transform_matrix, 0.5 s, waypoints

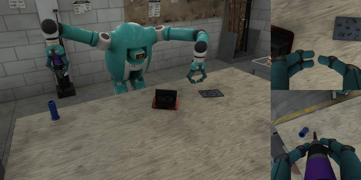R 381 -570 289, 1 0 -100, 26 97 0, 22, tips 0 -21 145, 12 17 145, -12 20 145. L 585 210 129, -1 0 -100, 34 94 0, 7, tips 0 13 129, 12 -11 130, -12 -11 130. Base. Camera 1414 -569 664, -81 35 -47, 41 91 -3
right matrix: -0.966 0.257 0.005 0.381 0.257 0.966 -0.004 -0.570 -0.006 -0.003 -1.000 0.289; gripper: 0.022; thumb: 0.000 -0.021 0.145; index: 0.012 0.017 0.145; middle: -0.012 0.020 0.145
left matrix: -0.940 0.342 -0.005 0.585 0.342 0.940 0.000 0.210 0.005 -0.002 -1.000 0.129; gripper: 0.007; thumb: 0.000 0.013 0.129; index: 0.012 -0.011 0.130; middle: -0.012 -0.011 0.130
base: 0.000 0.000 0.000

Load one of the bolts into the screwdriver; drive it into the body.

right matrix: -0.964 0.265 0.006 0.381 0.265 0.964 -0.004 -0.570 -0.007 -0.003 -1.000 0.291; gripper: 0.008; thumb: 0.000 0.009 0.130; index: 0.012 -0.004 0.137; middle: -0.012 -0.004 0.135
left matrix: -0.938 0.346 -0.005 0.586 0.346 0.938 -0.002 0.211 0.004 -0.004 -1.000 0.129; middle: -0.012 -0.011 0.131
base: 0.002 0.079 -0.002
